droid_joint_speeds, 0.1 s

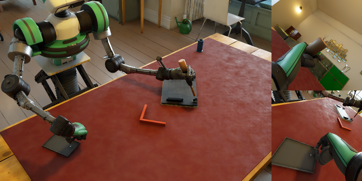R joints 68 38 -53 56 96 -100 -87, 531 -263 792, -17 -8 -98, -25 97 -3, 0, tips 18 39 106, 19 52 108, 6 44 70, -10 41 63, -21 40 57. L joints 29 3 15 82 -43 13 123, 699 321 977, 85 -50 18, -41 -83 -37, 0, tips 15 -49 121, 23 -43 123, 5 -46 123, -9 -33 64, -21 -36 65. Torso joints 207. Base. Camera 1409 -653 1720, -62 54 -58, 66 75 0

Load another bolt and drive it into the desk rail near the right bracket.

[-0.18, 0.16, 0.15, 0.65, -0.05, 0.51, 0.93, 1.00, 0.000, 0.000, 0.000, 0.000, 0.000, 0.000, 0.000, 0.000, 0.000, 0.000, 0.000, 0.000, 0.000, 0.000, 0.000, 0.00, 0.00, 0.00, -0.01, 0.00, 0.00, 0.00, 1.00, 0.000, 0.000, 0.000, 0.000, 0.000, 0.000, 0.000, 0.000, 0.000, 0.000, 0.000, 0.000, 0.000, 0.000, 0.000, 0.000, 0.000, 0.000, 0.00]
